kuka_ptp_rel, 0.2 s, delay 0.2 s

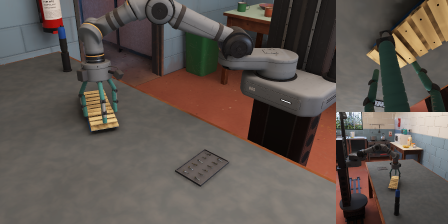R joints 44 -4 58 59 -12 77 -43, 565 -378 41, 6 14 -99, -38 -91 -16, 110. Torso joints 672. Base. Camera 1069 501 612, -60 -63 -49, -73 68 1

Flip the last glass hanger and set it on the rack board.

PTP_REL {A1 0.11, A2 0.04, A3 0.00, A4 -0.02, A5 0.23, A6 0.04, A7 -0.27}
GRIP(107.2)
SET_base({forward 0.1, left -0.3, turn_left -0.01})
